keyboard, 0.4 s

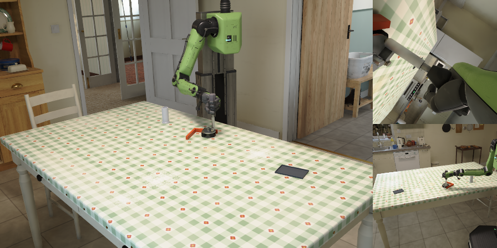R 88 533 1799, -29 8 -95, 95 6 -29, 0, tips 35 63 103, 20 37 69, 5 36 69, -9 32 64. Base. Camera 686, -2 32 95, 100 5 0

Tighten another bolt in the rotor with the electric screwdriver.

> a26 f1 s12
